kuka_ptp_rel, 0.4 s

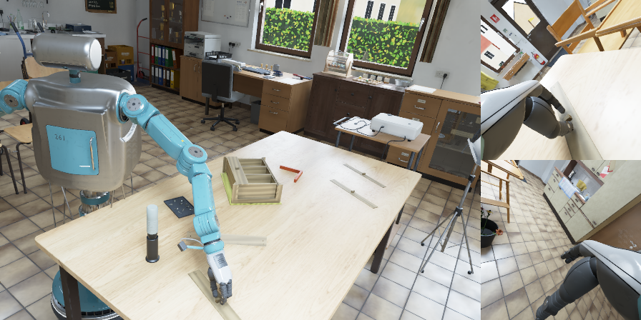R joints -7 59 34 129 61 -84 18, 400 -431 217, 0 0 -100, 100 0 0, 96, tips 15 -12 123, 21 106 124, 4 106 125. L joints 48 58 -46 47 47 -37 41, 532 665 23, 5 4 -100, -73 -69 -6, 11, tips 15 -28 125, 15 -66 125, 6 -44 74. Torso joints 288. Base. Camera 1343 749 841, -91 -7 -40, -12 99 10

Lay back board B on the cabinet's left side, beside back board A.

R: PTP_REL {A1 0.09, A2 0.10, A3 -0.15, A4 0.03, A5 -0.03, A6 0.00, A7 0.14}
L: PTP_REL {A1 0.19, A2 -0.96, A3 0.00, A4 -1.98, A5 0.44, A6 1.01, A7 -1.20}
L: GRIP(11.8)
